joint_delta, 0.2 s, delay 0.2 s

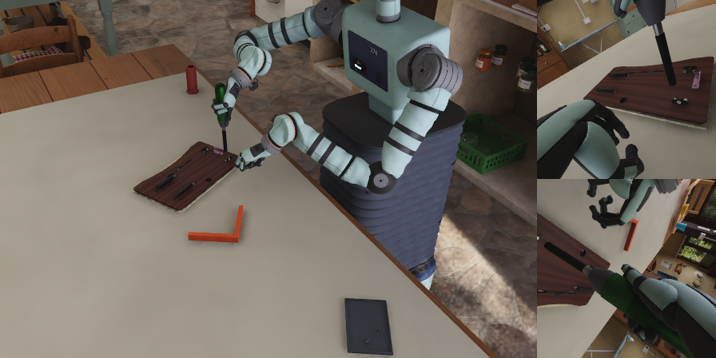R joints 57 51 -45 123 46 -88 8, 564 -149 198, 75 -44 -49, 41 89 -19, 0, tips 57 79 66, 17 28 69, 4 21 56. L joints 38 12 -36 103 40 -92 80, 496 -28 40, -4 -33 -94, -99 11 0, 4, tips 15 -27 90, 15 -52 92, 5 -36 62. Torso joints 207. Base. Camera 1100 1189 1003, -39 -70 -59, -88 48 0

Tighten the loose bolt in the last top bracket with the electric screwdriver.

R486496493498473515498500t497500502i500498494m500504494 Lt500500501i500500499m500500500 B500500500
